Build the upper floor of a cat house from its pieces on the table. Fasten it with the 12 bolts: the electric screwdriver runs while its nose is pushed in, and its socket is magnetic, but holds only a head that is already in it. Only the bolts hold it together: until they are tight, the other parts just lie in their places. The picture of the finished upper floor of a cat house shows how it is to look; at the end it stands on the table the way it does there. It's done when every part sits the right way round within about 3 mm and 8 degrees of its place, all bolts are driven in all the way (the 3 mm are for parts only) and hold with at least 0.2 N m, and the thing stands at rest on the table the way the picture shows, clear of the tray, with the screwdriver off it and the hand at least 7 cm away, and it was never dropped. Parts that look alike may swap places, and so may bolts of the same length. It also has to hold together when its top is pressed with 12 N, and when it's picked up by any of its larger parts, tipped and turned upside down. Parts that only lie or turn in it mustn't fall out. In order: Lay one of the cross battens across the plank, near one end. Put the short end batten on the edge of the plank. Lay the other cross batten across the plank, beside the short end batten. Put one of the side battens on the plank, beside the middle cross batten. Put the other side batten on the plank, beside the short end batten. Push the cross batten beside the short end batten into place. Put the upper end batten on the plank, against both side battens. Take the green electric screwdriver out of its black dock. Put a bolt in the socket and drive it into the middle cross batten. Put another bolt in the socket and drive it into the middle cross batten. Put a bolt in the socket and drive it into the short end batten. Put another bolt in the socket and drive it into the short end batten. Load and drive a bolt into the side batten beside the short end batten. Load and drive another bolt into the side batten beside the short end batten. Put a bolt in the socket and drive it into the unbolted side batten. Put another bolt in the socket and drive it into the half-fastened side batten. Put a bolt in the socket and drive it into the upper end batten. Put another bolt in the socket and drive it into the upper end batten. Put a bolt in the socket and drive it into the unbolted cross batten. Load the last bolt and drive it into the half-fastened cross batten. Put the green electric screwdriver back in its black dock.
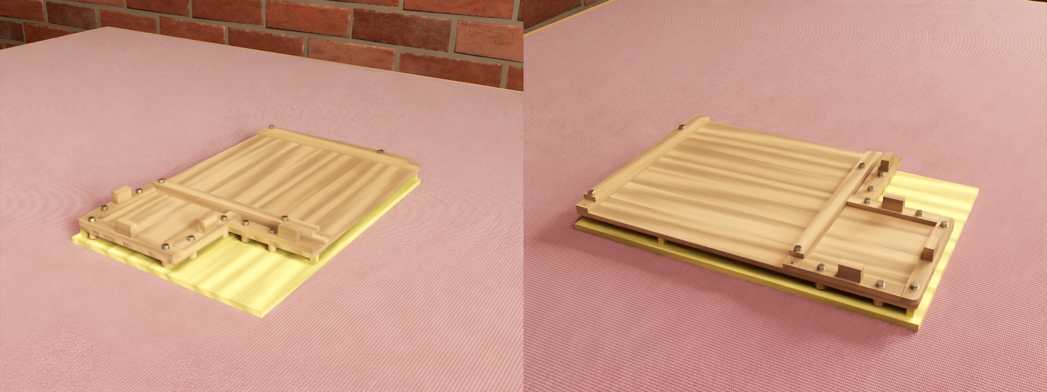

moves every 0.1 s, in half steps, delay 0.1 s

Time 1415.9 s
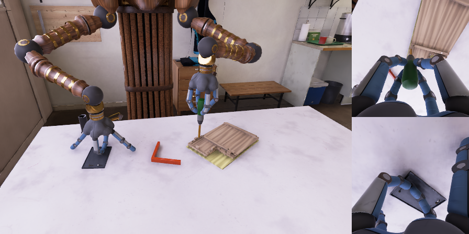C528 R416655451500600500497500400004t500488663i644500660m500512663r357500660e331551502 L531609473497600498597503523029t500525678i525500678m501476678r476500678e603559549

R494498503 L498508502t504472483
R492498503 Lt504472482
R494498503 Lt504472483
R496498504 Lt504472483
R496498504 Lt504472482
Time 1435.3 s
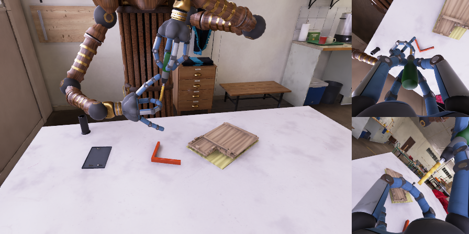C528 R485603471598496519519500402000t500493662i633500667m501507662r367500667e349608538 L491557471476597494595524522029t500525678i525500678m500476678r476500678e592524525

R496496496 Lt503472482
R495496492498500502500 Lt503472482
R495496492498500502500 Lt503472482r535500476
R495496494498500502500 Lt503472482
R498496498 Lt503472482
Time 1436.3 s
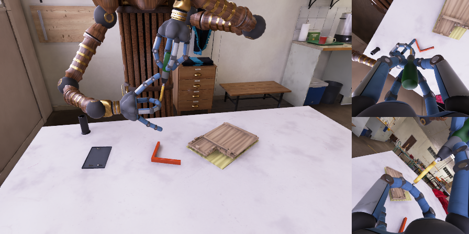C528 R484601469598499519519499402000t500493662i633500667m501507662r367500667e348606536 L491557471477597494595524522029t500525678i525501678m500476678r476500678e592524525

R502494504 L500496502504476502500t503472482e502492500
R502496504e501494492 L500496504510448503500t503472482
R502494504 L500496504514430502500t503472482
L501494506517418504500t503472482
R502498504 L501500506517414504500t503472482r535501476
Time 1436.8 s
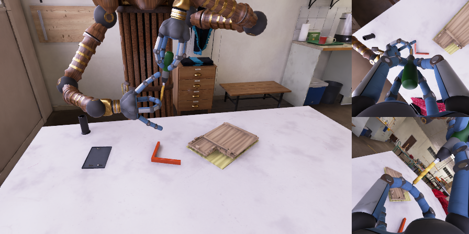C528 R484600469598499519519499402000t500493663i633500667m500507663r367500667e347605535 L492556471478597493581523555029t500525678i525501678m501476678r476500678e593520526

L500496502517414504500t503472482i459499472
R500496502 L498496502519414506500t503472482e498486498
R500496502 L500496502519414506500t503472482
R500494502 L502496502517418504500t503472482
L500496504512434503500t503472482e498486498
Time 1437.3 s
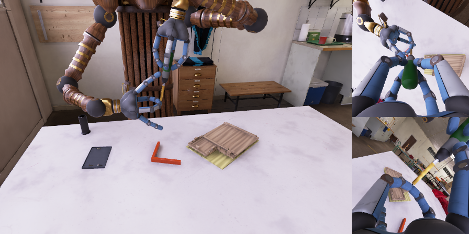C528 R484599469598499519519499402000t500493663i633500667m500507663r367500667e348604535 L492557471480598492503509600029t500525678i525501678m501476678r476500678e593516526

L500496504506462503500t503472482
L500496504496518500500t503472482
R502498504 L500498504488568497500t503472482e498516498
L500498502483586496500t503472483
R500496504 L500496502481588496500t503472482e498518498
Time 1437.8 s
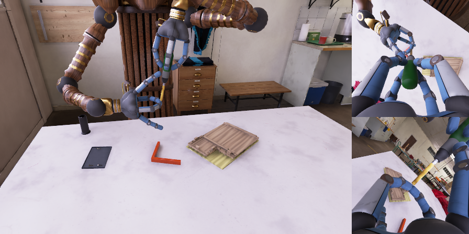C528 R485599469598499519519499402000t500492663i633500667m500507663r367500667e347605535 L492557471480598492504509599029t500525678i525501678m501476678r476500678e593516526

Rt500502498 L498496502481588496500t503472482
L500496504481586496500t503472482e498518498
L500496502481586496500t503472482
Rm500497498 L500498502481588496500t503472482e496518496
R498498502 L500498502481588496500t503472482
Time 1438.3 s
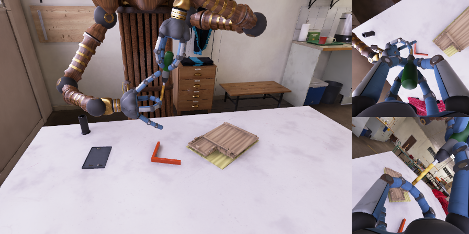C528 R485599469598499519519499402000t500492663i633500667m501507663r367500667e347605535 L492557471477597493582523552029t500525678i525500678m501476678r476500678e593521526

R498498500 L500498502486570498500t503472482
L500498504498508500500t503472482i460498472e498500498
R498498502 L500496504508460501500t503472482m499540471
L500496504502480502500t503472482i459498471
R498496502 L500496502496518500500t503472482
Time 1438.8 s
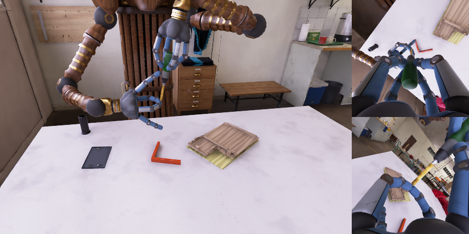C528 R484599469598499519519499402000t500492663i633500667m500507663r367500667e347606534 L492557471477597494591524533029t500525678i525500678m500476678r476500678e593522525

L502496502496520498500t503472482i459499471
Lt503472482r535500476
Lt503472482
Lt503472482
Lt503472482
Lt503472482
R498504502 Lt503472482
R498508502 Lt503472482
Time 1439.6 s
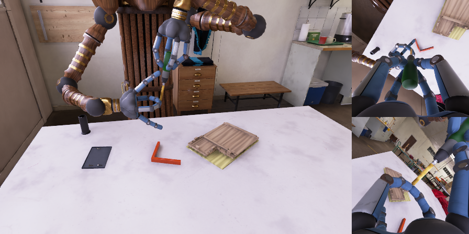C528 R484599469598499519519499402000t500492663i633500667m500507663r367500667e347605534 L492557471477597494594524522029t500525678i524500678m500476678r476500678e593523525

R498510502 Lt503472482
R498508502 Lt503472482
Lt503472482m500540471
R500500502m499497497 Lt503472482
Lt503472483i459499472
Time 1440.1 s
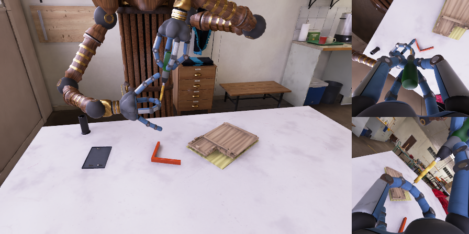C528 R484601469598499519519499402000t500492663i633500667m501507663r367500667e347606535 L492557471477597494594524522029t500525678i525500678m500476678r476500678e593523525

Lt503472483
Lt503472483
Rm501498498 Lt503472482
Lt503472482
Rm501498499 Lt503472482
Lt503472482
Lt503472482
Lt503472482
Lt503472482
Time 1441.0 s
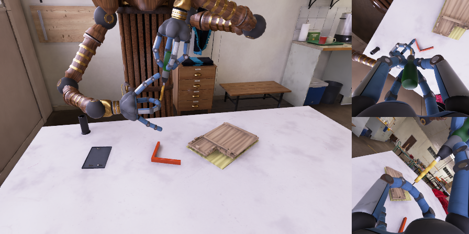C528 R484601469598499519519499402000t500493662i633500667m499506662r367500667e347606535 L492556471477597494594524522029t500525678i525500678m501476678r476500678e593523525

Lt503472482
Rm502498499 Lt503472482
Lt503472482
Lt503472482
Lt503472482i460499472
Lt503472482
Lt503472483i459499472
Lt503472483m499540471
Lt503472482
Lt503472482
Lt503472483
Lt503472483
Lt503472483
Lt503472482
Lt503472482
Lt503472483
Lt503472483
Lt503472483
Lt503472483
Lt503472483
Lt503472483
Lt503472482
Lt503472482
Lt503472483
Lt503472483
Lt503472483
Lt503472483
Lt503472483
Lt503472483
Lt503472483
Lt503472482
Lt503472483
Lt503472483
Lt503472483
Lt503472483
Lt503472483i459498472
Lt503472483
Lt503472483
Lt503472483
Lt503472483
Lt503472483
Lt503472483i459499472
Lt503472483
Lt503472483
Lt503472482
Lt503472482
Lt503472483
Lt503472483
Lt503472483
Lt503472482
Lt503472482
Lt503472483r536499476
Lt503472483
Lt503472483
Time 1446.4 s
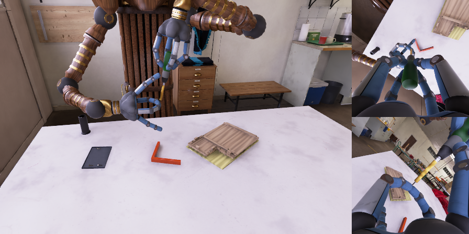C528 R484601469598499519519499402000t500493662i633500667m500506662r367500667e347606535 L492556471477597494594524522029t500525678i525500678m500476678r476500678e593523525

Lt503472482i460499472
Lt503472482
Lt503472483
Lt503472483
Lt503472483
Lt503472483
Lt503472483
Lt503472482
Lt503472482
Lt503472483
Lt503472483r536500476
Lt503472483
Lt503472483
Lt503472482
Lt503472482
Lt503472483
Lt503472483
Lt503472483
Lt503472483i459498472
Lt503472482
Lt503472483
Lt503472483
Lt503472483
Lt503472483
Lt503472483
Lt503472483
Lt503472483
Lt503472483
Lt503472483
Lt503472483
Lt503472483
Lt502472483
Lt502472483
Lt502472483
Lt502472483
Lt502472483
Rm502499499 Lt502472483
Rt500501500m501499500 Lt502472482
Rt500499500m500501500 Lt502472483
Rt500498500 Lt502472483
Rt500497500m500502500 Lt502472483
R500500502t500497500m500503500 Lt502472482
Ri501500499m500504500r499500499 Lt502472482
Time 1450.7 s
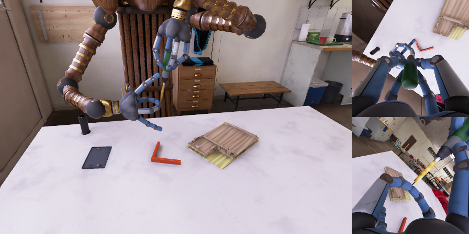C528 R484601469598499519519499402000t500492662i633500667m499507662r367500667e347606535 L492557471477597494594524522029t500525678i525500678m500476678r476500678e593523525

Rt500498500i507500495r493500495 Lt502472482
Ri510500493r490500493 Lt502472483
Ri509500493m501501501r491500493 Lt502472483
Ri506500495m501501501r494500495 Lt502472483
R496498502 Lt502472482
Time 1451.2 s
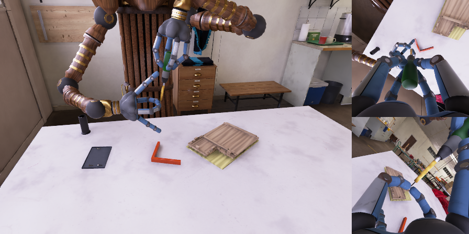C528 R484601469598499519519499402004t500488662i642500661m499511662r358500661e348606535 L492557471477597494594524522029t500525678i525500678m500476678r476500678e593523525

R490498501 Lt502472482
R480500500i501500499r499500499 Lt502472483
R470502497i501500499 Lt502472483
R461502492494498503500 L500500502t502472483
R456502487488496503500e481482488 L504504502t502472483
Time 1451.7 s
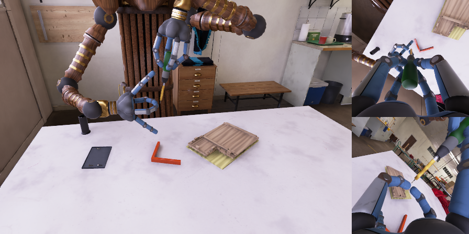C528 R479601468598499519519499402004t500488662i645500658m500512663r355500658e346606537 L492557471477597494594524522029t500525678i525500678m500476678r476500678e593523525

R458504484477492507500 L514516499502500498500t502472482
R462508480461490512500 L524532495501500494500t502472482
R470512479447486516500 L533552490501500490500t502472483
R472516479439482517500e485452449 L543564487501500490500t502472483e509522511
R474518481436480519500 L544570483501500490500t502472482
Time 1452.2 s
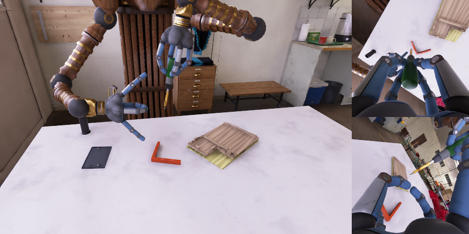C528 R468604463596514525528472408004t500488662i646500658m500512663r354500658e341599531 L497565469481598495595519523029t500525678i525500678m500476678r476500678e594527527

R474516479436480519500 L546572481503500488500t502472482
R478516480440476518500e491454455 L546574483502500486500t502472482e502520504
R478516480446472518500 L547574485503500488500t502472483
R478516480446468518500e497450452 L543568487501500490500t502472483
R476516478444466518500 L537558488501500492500t502472482r536499475
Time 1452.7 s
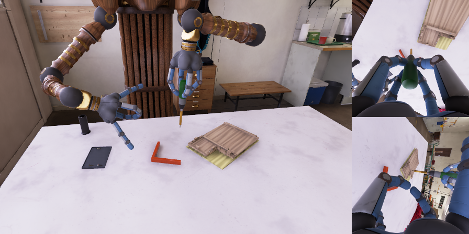C528 R461611457585545528553434447004t500488662i646500658m500512663r354500658e337587520 L510586464492600498597508523029t500525678i524500678m500476678r476500678e596534530

R476516480444462518500 L529542491t502472482
R478518478446460518500e501450456 L523528493500498496500t502472482e503508506
R478518480452460519500 L522518496t502472482
R478518480456458519500 L518512496t502472482
R478518480458454519500 L512508499t502472483
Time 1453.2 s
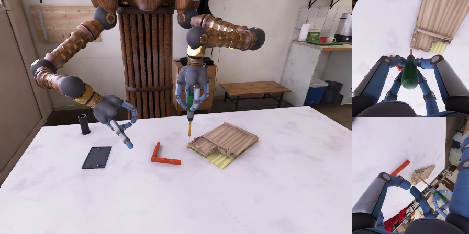C528 R453617450565572525572431508004t500488662i646500658m500512663r354500658e336574509 L518599461497600499597503523029t500525678i524500678m500476678r476500678e597538532

R476518478458450521500e514448458 L506506499t502472483
R476518478458448523500 Lt502472483
R476518480460448522500 L500498502t502472483
R478518482466446524500e524452461 Lt502472483
R480518480471444525500 Lt502472482
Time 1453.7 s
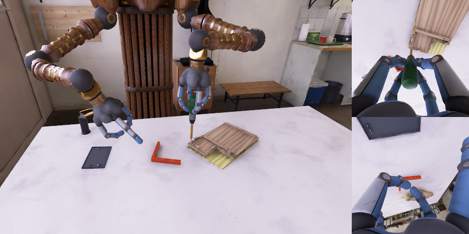C528 R445624443539590518563460566004t500488662i646500658m500512663r354500658e339562500 L520601460497600499597503523029t500525678i524500678m500476678r476500678e598539533

R480518480473444525500 Lt502472482
R480520484476446525500e530458465 Lt502472483
R478524480478448524500 Lt502472483
R471532475480454522500 Lt502472483
R467548469486466516500 Lt502472482
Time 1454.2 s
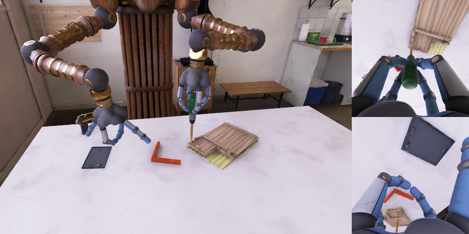C528 R438631437510599507523491597004t500488662i646500658m500512663r354500658e345550491 L520601460497600499597503523029t500525678i524500678m500476678r476500678e598539533

R462560464491478511500 Lt502472482
R458560464494490505500 Lt502472482
R458550468e502518504 Lt502472483
R468534479498502500500 Lt502472483
R483520488 Lt502472482
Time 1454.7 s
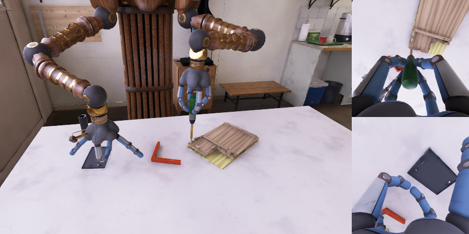C528 R427646427500600501504499600004t500488662i646500658m500512663r354500658e347552490 L520601460497600499597503523029t500525678i524500678m500476678r476500678e598539533

R492510497 Lt502472482
Lt502472482
Lt502472483
Lt502472483i460499472
Lt502472482
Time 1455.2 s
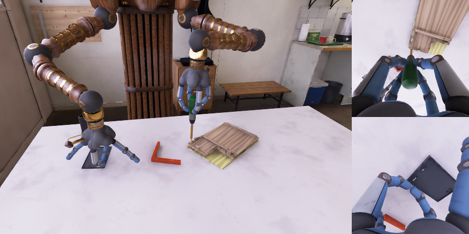C528 R425649425500600501505499600004t500488662i646500658m500512663r354500658e347553491 L520601460497600499597503523029t500525678i524500678m500476678r476500678e598539533

Lt502472482
Lt502472482
Lt502472483
Lt502472483r536500475
Lt502472482
Lt502472482
Lt502472482i460498472
Lt502472483
Lt502472483
Lt502472482
Lt502472482
Lt502472483
Lt502472483
